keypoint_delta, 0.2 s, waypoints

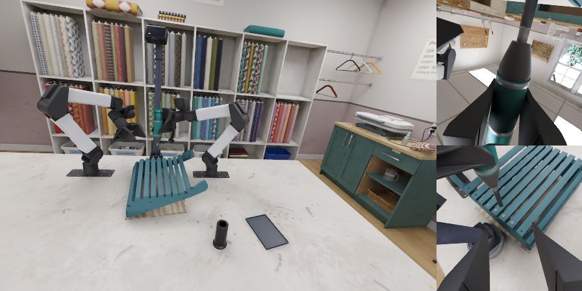R -350 360 907, 69 61 -39, -42 -10 -90, 62. L -257 311 878, -53 3 -85, 85 1 -53, 37. Camera 556, 4 37 93, 99 -11 0

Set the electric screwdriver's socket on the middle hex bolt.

R500500500500500500500500500 L500500500492500505509500495
